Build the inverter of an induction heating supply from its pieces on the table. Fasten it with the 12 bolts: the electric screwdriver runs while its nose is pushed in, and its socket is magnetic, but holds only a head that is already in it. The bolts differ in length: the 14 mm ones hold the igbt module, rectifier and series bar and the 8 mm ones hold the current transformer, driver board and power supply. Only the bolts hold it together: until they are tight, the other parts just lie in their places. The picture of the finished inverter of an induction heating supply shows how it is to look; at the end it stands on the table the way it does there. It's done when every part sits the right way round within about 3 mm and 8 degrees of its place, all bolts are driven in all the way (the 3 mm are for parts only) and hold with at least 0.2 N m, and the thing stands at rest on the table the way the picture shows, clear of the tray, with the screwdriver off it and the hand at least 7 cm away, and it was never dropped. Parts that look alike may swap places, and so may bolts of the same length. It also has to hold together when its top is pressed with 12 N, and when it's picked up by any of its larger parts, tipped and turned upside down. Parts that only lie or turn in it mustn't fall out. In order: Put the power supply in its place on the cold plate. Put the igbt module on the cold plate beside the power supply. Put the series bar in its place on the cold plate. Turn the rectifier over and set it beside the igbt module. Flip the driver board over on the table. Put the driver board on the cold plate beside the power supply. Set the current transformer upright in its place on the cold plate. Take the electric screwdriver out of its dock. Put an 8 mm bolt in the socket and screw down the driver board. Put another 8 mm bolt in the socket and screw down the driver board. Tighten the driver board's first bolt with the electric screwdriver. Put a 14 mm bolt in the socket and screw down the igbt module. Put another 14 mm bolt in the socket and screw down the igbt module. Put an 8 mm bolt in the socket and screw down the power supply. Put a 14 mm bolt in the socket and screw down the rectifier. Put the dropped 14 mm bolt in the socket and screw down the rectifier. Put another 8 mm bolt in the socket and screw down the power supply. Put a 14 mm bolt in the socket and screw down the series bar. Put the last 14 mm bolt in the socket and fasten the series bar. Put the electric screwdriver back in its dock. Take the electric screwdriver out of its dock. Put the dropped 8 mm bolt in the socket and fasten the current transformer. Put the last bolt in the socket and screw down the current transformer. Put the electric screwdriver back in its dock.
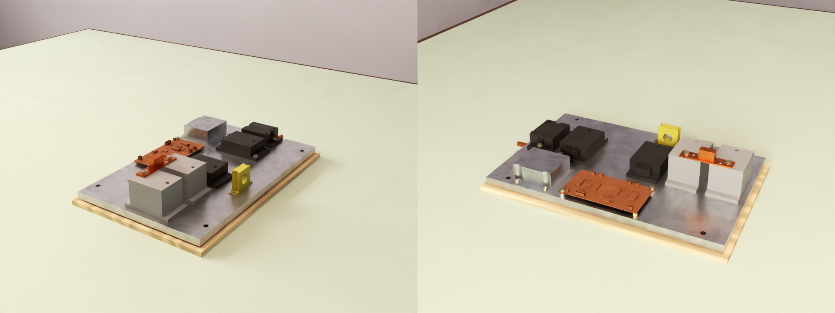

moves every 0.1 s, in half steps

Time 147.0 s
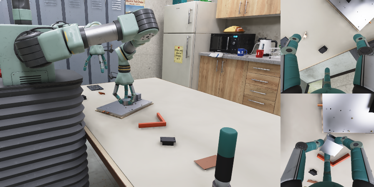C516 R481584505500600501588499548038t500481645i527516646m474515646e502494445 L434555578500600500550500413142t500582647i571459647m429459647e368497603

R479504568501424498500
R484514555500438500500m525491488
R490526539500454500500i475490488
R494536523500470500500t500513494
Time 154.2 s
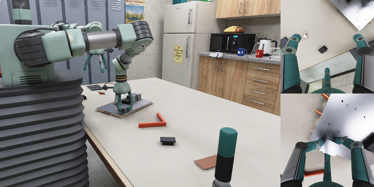C516 R478598516504600502558496581038t500481645i527516646m474515646e498503458 L434555578500600500550500413142t500582647i571459647m429459647e368497603

R500500497t500508497
hold
hold
hold
hold
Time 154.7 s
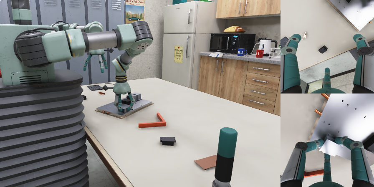C516 R478599516503600503558496581038t500481645i527516646m474515646e498503458 L434555578500600500550500413142t500582647i571459647m429459647e368497603

hold
hold
Rm527493487
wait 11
Rt500507497
Rm528493487
hold
hold
hold
hold
hold
R500500497t500504499i486495495m514495495
Rt500499500i499500500m501500500
Rt500498500i501501500m499501500
Rt500497500i502501500m498502500
Rt500497500i502502500m497502500
Rt500488500i506504500m493504500
Rt500487501i507505500
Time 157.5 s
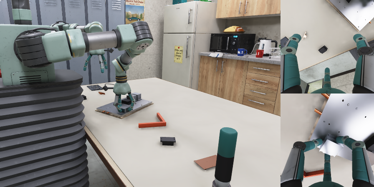C516 R478599516504600503558496581049t500474646i531518647m469518646e498503458 L434555578500600500550500413142t500582647i571459647m429459647e369497603

Rt500489501i504502500m497501500
Ri500499500m501499500
Ri497498500
R500496497t500499500i497498500
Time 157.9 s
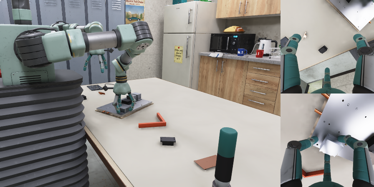C516 R478599516504600503558496581060t500464647i534520647m467519646e498503458 L434555578500600500550500413142t500582647i571459647m429459647e369497603

R500492497
R500484497
R498472499
R498460499
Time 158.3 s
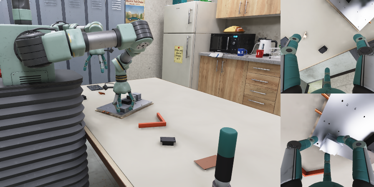C516 R478598516504600503558496581058t500463647i533519647m468519646e498502458 L434555578500600500550500413142t500582647i571459647m429459647e368497603

R497446498
R498438496
R500430497
R500436497
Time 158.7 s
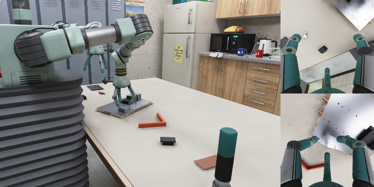C516 R478589516504600503558496581058t500463647i532519647m468519646e498496456 L434555578500600500550500413142t500582647i571459647m429459647e368497603

R500446497
R500464497
hold
hold
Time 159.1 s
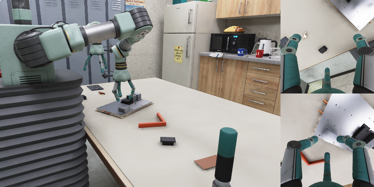C516 R478582516504600503558496581058t500463647i532519647m468519646e497491455 L434555578500600500550500413142t500582647i571459647m429459647e368497603

R500494497
hold
hold
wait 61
Lt500497500i497502500m503502500
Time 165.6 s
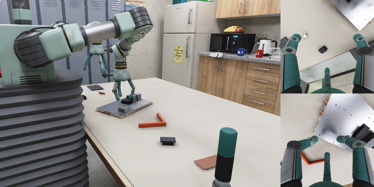C516 R478582516504600503558496581058t500463647i532519647m468519646e497491455 L434555578500600500550500413142t500582647i571459647m429459647e368497603

R501494491500502500500 L494500498t500488500i490506500m510506500
R504488483500504500500 L490506500500498500500t500488500i490506500m510506500
R512478469500508500500 L482514502t500490500i491505500m509505500
R518468454499512502500 L473522503500496500500t500494500i490505500m510505500
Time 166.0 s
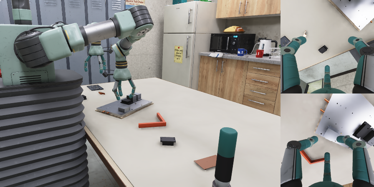C516 R479580514504600502560496580058t500463647i532519647m468519646e498490453 L432557579500600500551500414120t500568647i559466647m441466647e367498604

R526456435499516502500 L462534505500494500500t500495500i490505500m510505500
R532446423500520503500 L454542509501492498500t500495500i491506500m509506500
R538438412500524503500 L442554513500490500500t500494500i491506500m509506500
R541436404500526503500 L434560515500490500500t500493500i490506500m510506500
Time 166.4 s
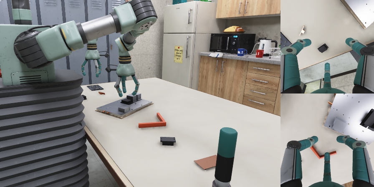C516 R485572502503600502569497572058t500463647i532519647m468519646e500485440 L425564581500600500554500416097t500561647i547473647m453473647e360502604

R542434398499526502500 L429566518500490500500t500492500i490505500m510506500
R544432396499526502500 L426568519500488500500t500491500i490506500m510506500
R544432396499526502500 L429568518500488500500t500491500i490506500m510506500
R545432397499526502500 L431568515500490500500t500492500i496503500m505502500
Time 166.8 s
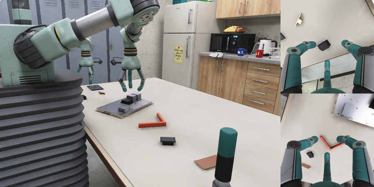C516 R491563488502600502578497563058t500463647i532519647m468519646e500479421 L415574584500600499559499419075t500552647i537479647m463479647e348509604

R544432396499526502500 L439568514500490500500t500491500i495503500m505503500
R543430393499528502500e470472389 L449566510500492500500t500488500
R542430395499528502500 L460564508t500497499i494503499m506503499
R544430396499528502500 L467560506502496501500t500487497i481510494m518510494
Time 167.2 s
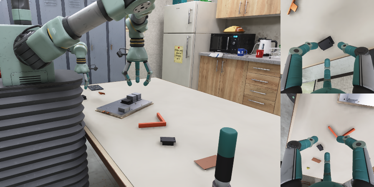C516 R498552471502600501586498551058t500463647i532519647m468519646e496475402 L406585586500600499562499422060t500540647i532482647m468482647e339514602

R543432401499526502500 L478554504t500478492i471517486m529517486
R539436406498524503500 L487546501t500478493i476514488m524514488
R534444416498522503500 L494538498500498500500t500507503i515492505m485492505
R529452427499518502500e479508443 L497530498t500515506
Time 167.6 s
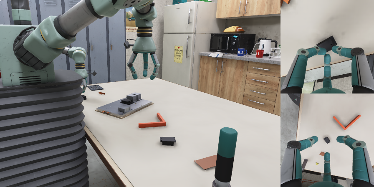C516 R505541455500600501593500537058t500463647i532519647m468519646e491473387 L404594586499600500564500423028t500528644i517491642m483491642e338517602

R522462444497514500500 L497522498
R514472459498510499500 L498514499
R507482476 L498508499t500500499
Li501499500m499499500
